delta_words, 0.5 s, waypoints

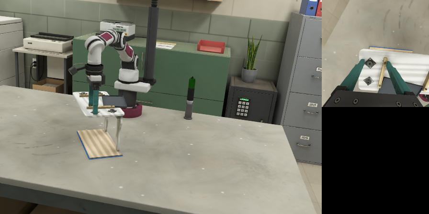R -224 465 1300, 0 100 1, -39 -1 92, 65. Camera 669, 3 32 95, 100 -9 0

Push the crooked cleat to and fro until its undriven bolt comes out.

R right 0 tipaway 0 open 11
